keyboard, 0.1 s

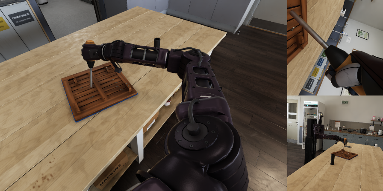R -246 358 548, -41 38 83, -91 -9 -41, 0, tips 31 50 88, 17 31 69, 5 25 65, -7 21 62, -18 23 63. Base. Head -51 50. Camera 1300, 0 77 64, 100 0 0

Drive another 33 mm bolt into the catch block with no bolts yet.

> f5 w9 k4 e2 index 0 0 -1
